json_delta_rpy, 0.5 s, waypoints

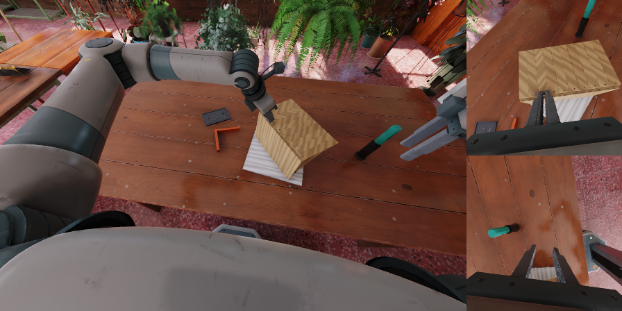R 453 -459 258, 0 0 -100, -93 36 0, 44. L 590 -66 193, 30 -41 -86, -81 -58 0, 6. Base. Camera 123 8 635, 52 8 -85, 15 -99 0

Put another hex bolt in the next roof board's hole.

{"right": {"position": {"x": 0.1, "y": 0.0, "z": 0.1}}, "left": {"position": {"x": 0.1, "y": 0.1, "z": -3.9}, "grip": 0.00}, "base": {"forward": -0.1, "left": 0.1, "turn_left": 0.0}}
